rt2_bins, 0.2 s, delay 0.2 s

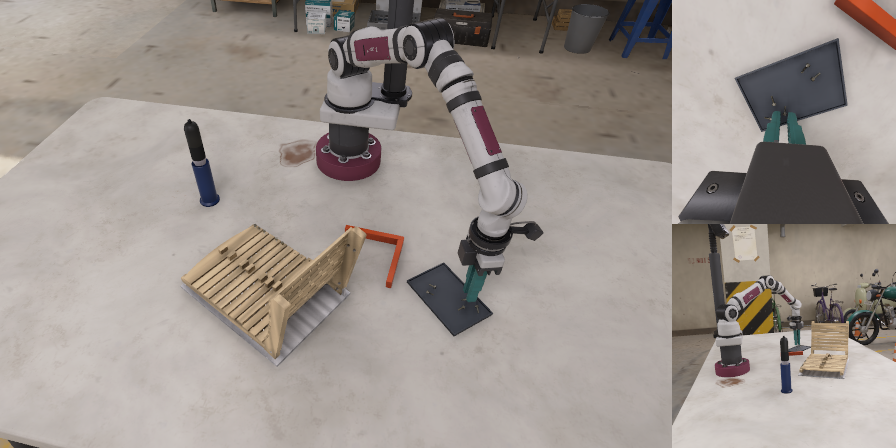R 397 319 32, 0 -1 -100, -95 -31 0, 10. Camera 993 191 765, -69 -16 -70, -22 98 -1

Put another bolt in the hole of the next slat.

0 128 128 124 128 128 130 223
